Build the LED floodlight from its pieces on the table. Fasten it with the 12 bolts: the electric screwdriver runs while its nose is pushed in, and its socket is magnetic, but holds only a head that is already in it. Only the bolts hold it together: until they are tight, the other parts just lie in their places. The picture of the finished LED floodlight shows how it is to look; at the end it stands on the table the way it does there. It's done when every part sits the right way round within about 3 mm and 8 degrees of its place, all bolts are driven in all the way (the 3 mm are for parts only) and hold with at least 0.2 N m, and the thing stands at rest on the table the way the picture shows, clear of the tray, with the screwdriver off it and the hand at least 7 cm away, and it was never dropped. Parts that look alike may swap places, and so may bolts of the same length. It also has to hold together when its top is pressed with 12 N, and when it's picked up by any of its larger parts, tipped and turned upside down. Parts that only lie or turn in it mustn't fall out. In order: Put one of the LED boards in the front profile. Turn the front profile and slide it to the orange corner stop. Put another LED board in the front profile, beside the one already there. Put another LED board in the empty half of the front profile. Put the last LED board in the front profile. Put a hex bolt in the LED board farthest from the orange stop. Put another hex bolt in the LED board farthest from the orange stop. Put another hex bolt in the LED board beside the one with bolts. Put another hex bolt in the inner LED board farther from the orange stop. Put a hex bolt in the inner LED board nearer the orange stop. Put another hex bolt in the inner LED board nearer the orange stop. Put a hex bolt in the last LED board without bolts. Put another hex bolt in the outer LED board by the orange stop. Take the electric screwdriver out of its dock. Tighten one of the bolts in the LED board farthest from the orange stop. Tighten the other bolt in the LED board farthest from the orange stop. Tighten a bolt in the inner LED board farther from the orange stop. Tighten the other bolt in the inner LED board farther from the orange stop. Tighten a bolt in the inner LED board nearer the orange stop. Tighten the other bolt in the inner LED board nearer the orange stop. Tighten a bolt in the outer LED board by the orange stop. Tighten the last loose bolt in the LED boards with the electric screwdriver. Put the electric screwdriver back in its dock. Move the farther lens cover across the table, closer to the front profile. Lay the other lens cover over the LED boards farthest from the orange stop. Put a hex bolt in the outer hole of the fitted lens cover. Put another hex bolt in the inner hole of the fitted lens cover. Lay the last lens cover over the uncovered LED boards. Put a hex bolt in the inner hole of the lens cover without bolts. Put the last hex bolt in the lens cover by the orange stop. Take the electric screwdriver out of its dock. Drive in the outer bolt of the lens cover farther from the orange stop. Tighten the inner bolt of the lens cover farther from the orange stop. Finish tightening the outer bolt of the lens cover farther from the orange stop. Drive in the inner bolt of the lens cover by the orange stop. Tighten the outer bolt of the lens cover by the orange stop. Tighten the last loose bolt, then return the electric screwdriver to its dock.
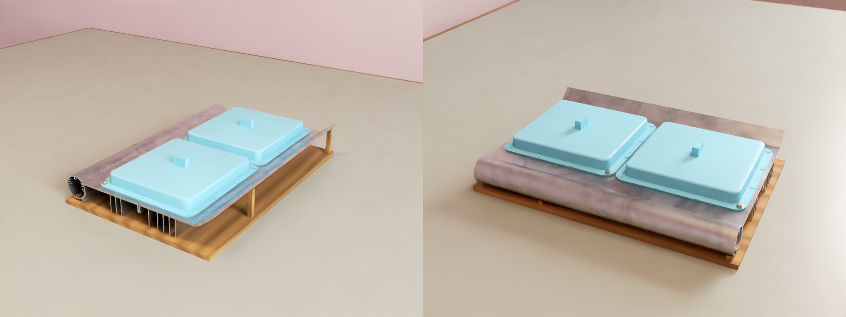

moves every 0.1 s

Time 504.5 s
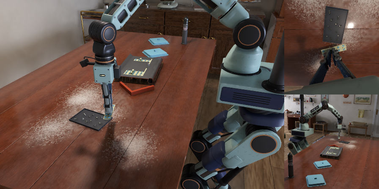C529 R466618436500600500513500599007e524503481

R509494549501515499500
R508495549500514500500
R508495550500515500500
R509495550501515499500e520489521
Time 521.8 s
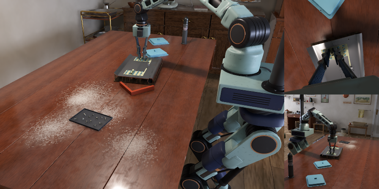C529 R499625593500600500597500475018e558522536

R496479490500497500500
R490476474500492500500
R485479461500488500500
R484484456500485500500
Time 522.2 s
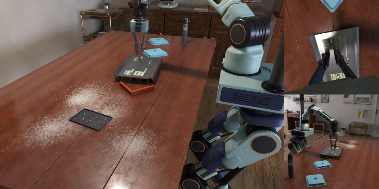C529 R496617585500600501598501483018e558513531

R484488454500484500540e500479486
R483490452499483500540
R483491454499484500540
R482492453499484500540
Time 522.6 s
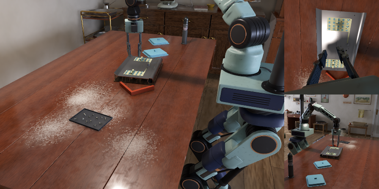C529 R487611563499600501599501510048e557504525

R482493453500483500540
R483494455500483499538
R482495454499484499500e492494489
R482496453499484500500
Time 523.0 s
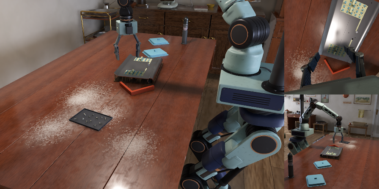C529 R479608543500600501594500535101e553499518

R482496453499483500500
R481496452500483500500
R481497453500483500500e488500488
R482497453499483500500
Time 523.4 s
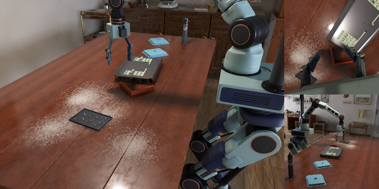C529 R470607522500600501582500558100e548498512

R483498454499484500500
R483498454500483501500
R483499454500483500500
R483499454499483500500e483507488
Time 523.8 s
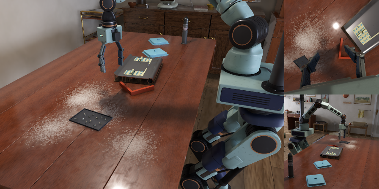C529 R462606503500600501564500576100e541498506

R482501453499483500500
R483501454500483501500
R482502452500483501500e481510484
R483502453500483500500
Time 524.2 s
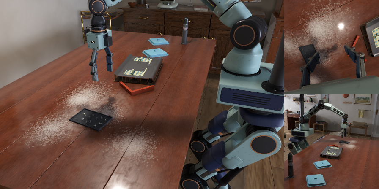C529 R453606482499600500542500591100e533502500

R483503453499483500500
R482504454500483501500
R481505453500483501500
R480506452500483500500e477521477
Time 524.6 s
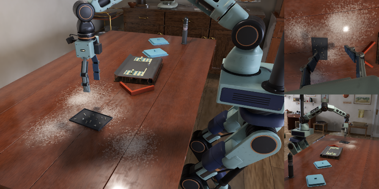C529 R444608462499600500517500599100e523509490

R481508455500483500500
R483512458499483501500
R488515466499487501500
R493516479500492501500
